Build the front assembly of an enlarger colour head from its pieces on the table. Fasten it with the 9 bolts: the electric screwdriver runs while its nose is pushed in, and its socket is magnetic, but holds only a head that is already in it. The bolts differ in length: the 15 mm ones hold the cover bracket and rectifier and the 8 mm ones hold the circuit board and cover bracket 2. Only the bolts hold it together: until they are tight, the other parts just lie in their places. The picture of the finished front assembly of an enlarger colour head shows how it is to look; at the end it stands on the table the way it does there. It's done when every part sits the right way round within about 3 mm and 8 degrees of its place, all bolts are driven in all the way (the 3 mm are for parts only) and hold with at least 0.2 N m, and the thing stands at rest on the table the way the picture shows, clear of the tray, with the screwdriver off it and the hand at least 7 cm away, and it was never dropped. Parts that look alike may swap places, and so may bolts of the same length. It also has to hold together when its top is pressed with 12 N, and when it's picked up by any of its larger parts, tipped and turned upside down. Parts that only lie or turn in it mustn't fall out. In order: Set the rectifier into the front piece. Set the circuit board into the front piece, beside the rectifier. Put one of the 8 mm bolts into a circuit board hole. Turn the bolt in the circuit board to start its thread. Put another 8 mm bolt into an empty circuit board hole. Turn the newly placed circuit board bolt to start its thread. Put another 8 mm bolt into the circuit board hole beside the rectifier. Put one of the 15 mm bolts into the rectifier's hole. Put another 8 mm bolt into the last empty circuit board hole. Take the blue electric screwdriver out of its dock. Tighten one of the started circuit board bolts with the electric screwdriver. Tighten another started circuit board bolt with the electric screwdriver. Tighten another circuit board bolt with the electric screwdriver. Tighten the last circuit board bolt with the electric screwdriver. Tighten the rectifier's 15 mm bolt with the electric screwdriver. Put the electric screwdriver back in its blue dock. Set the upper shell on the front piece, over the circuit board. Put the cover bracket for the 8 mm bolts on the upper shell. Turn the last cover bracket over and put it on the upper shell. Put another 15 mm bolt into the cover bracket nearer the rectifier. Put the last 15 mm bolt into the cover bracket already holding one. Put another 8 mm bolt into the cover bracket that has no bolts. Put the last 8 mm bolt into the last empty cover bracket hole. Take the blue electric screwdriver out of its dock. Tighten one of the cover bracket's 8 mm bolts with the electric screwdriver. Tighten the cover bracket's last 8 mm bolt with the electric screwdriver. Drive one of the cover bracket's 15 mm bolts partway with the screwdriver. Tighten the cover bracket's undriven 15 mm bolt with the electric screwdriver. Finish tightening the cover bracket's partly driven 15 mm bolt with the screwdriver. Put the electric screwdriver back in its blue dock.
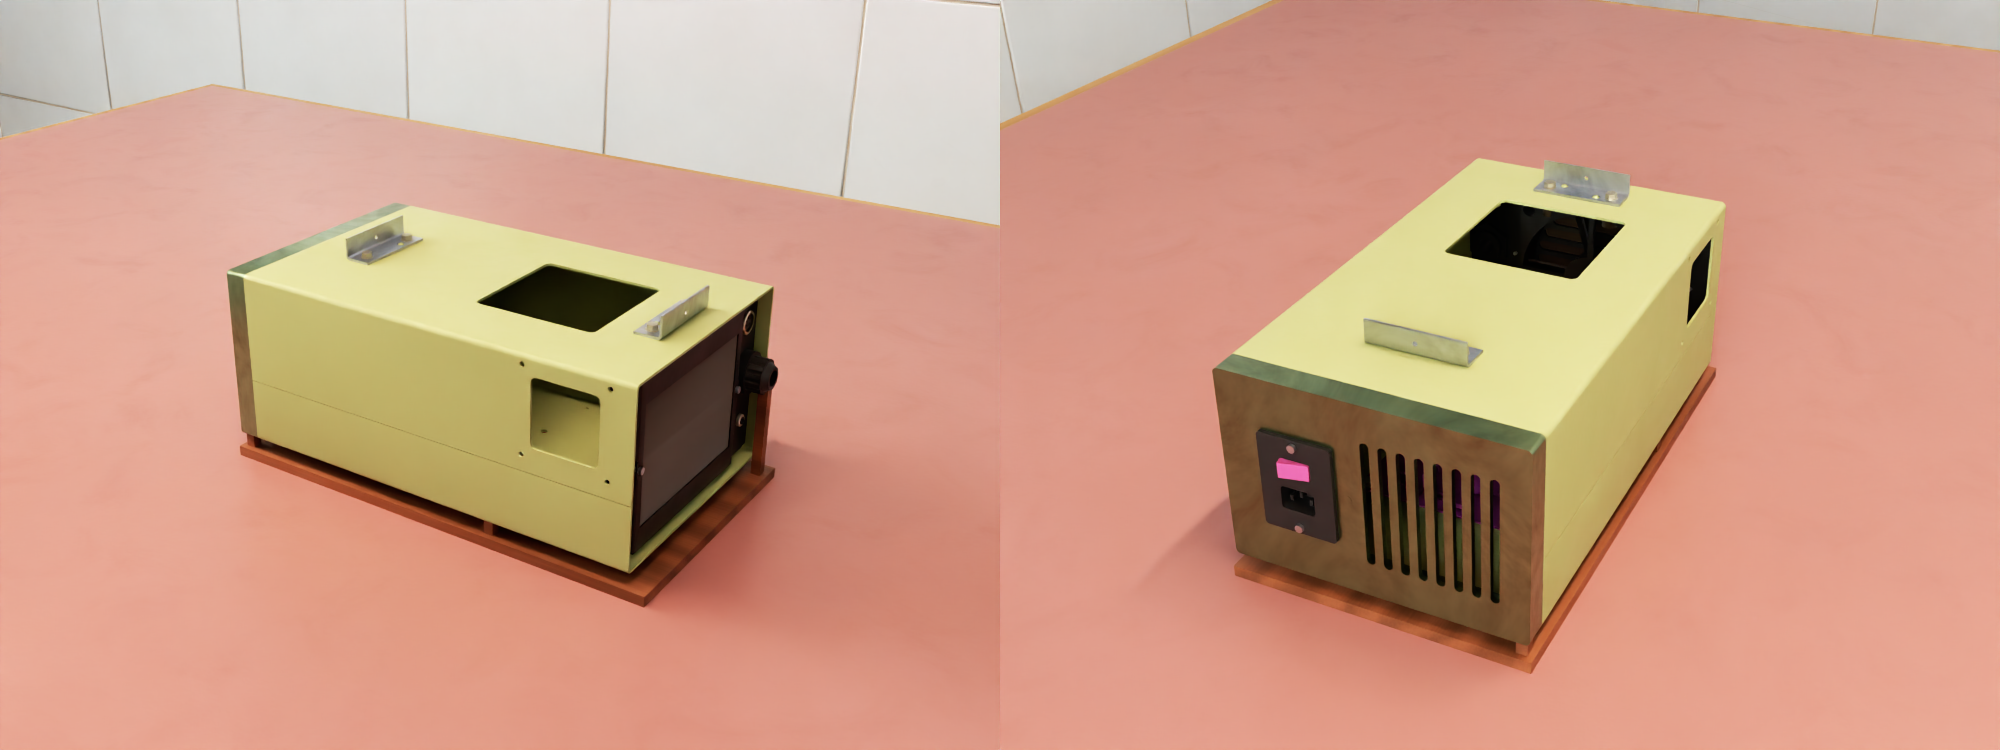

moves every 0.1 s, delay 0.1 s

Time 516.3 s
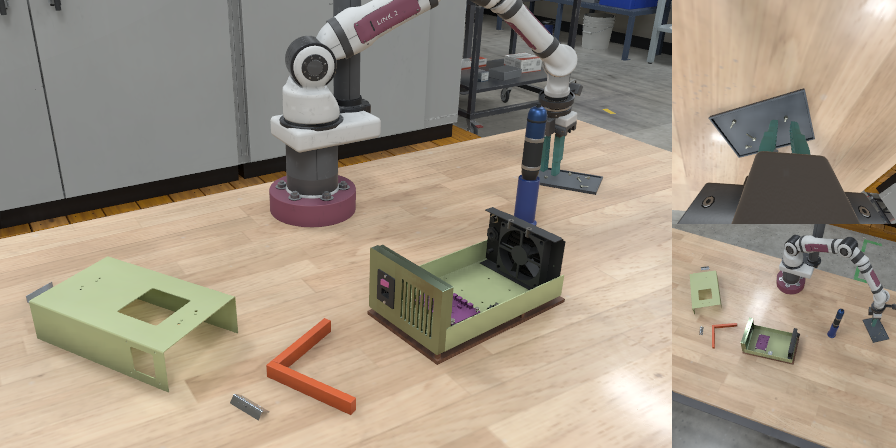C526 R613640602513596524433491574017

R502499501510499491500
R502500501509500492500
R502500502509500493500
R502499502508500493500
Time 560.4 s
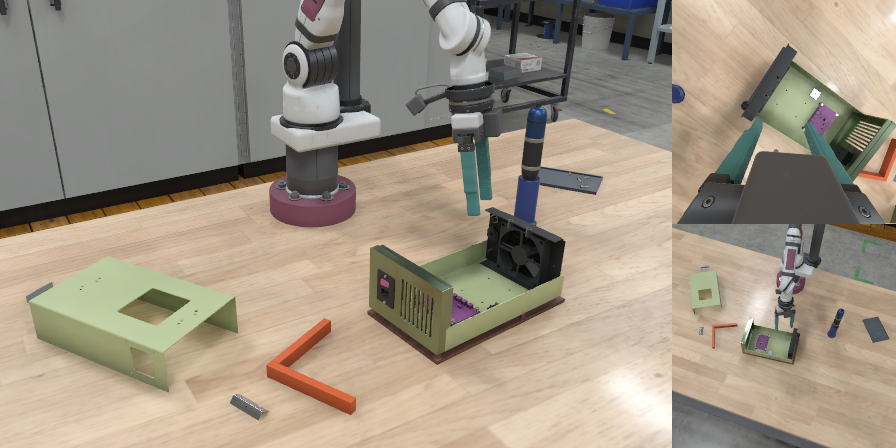C526 R557608492516598489465495407062

R523490528502481497500
R520491530503481497500
R519490531503480497500
R518488531503481496500
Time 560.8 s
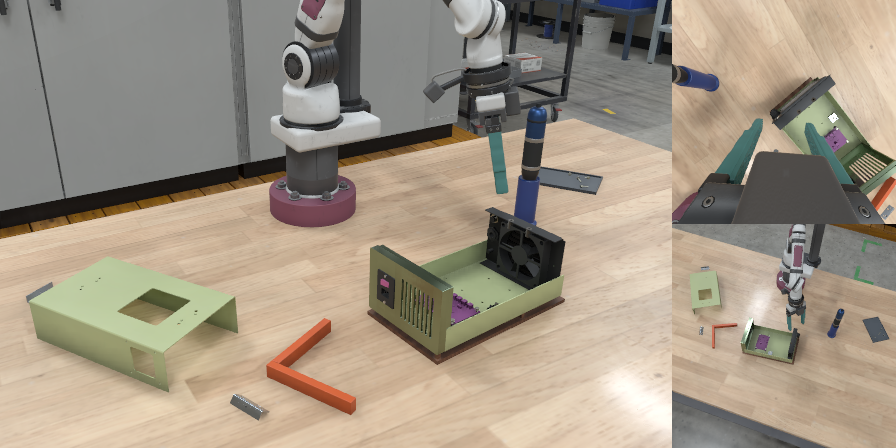C526 R566604503521598496491498400062

R517486532503481496500
R516485532503481495500
R515485532503481495500
R514486533503481495500
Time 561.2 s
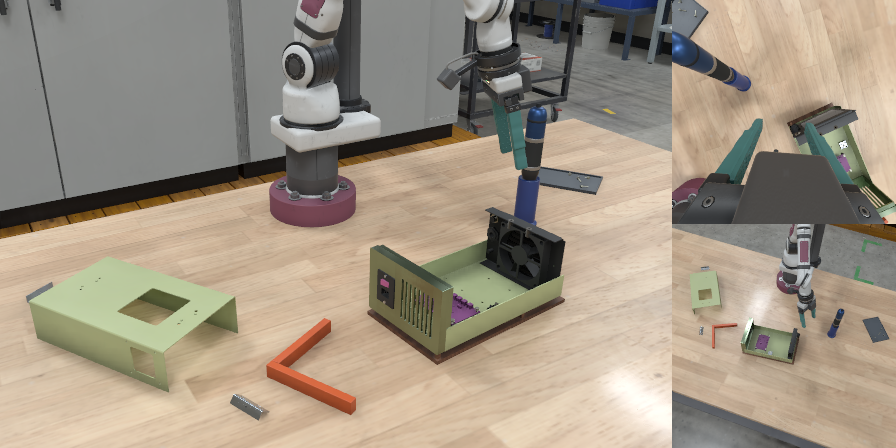C526 R573598516526596506518501402062

R513487533503481495500
R511487533503481495500
R510488533503481495500
R511490533503481494500
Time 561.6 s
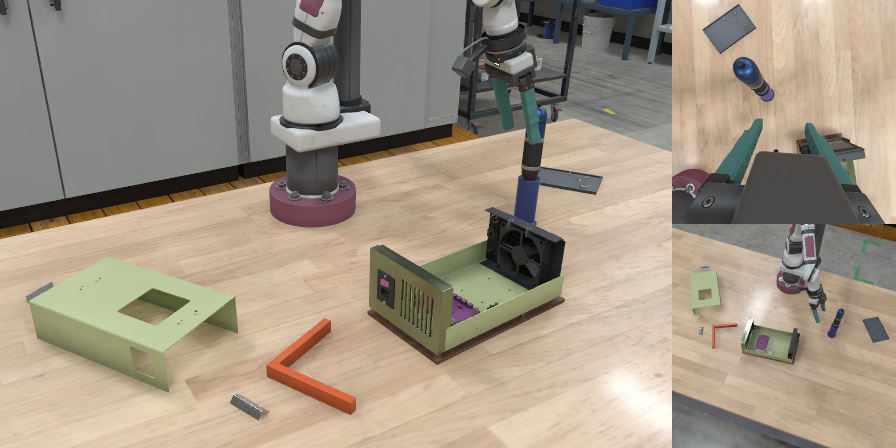C526 R578592530530594516544502410062

R512494533503482494500
R513506528502487496500
R513519521502492498500
R511523513
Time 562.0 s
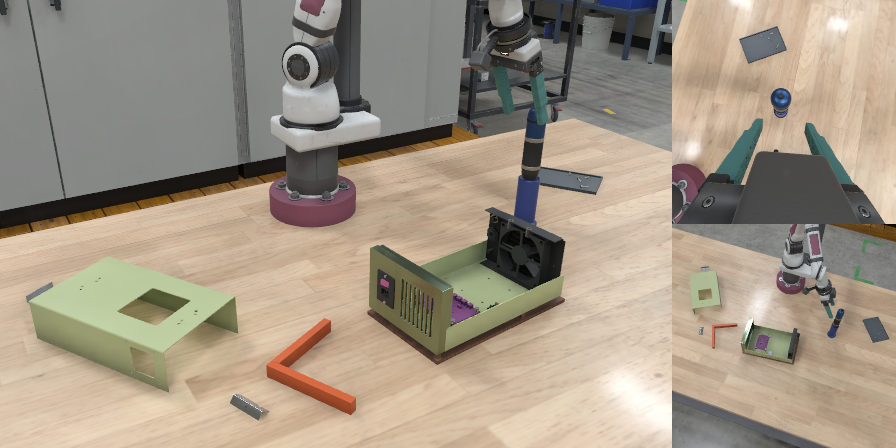C526 R583592542531592525562500422062

R507519508501499499500
R503511504
hold
hold
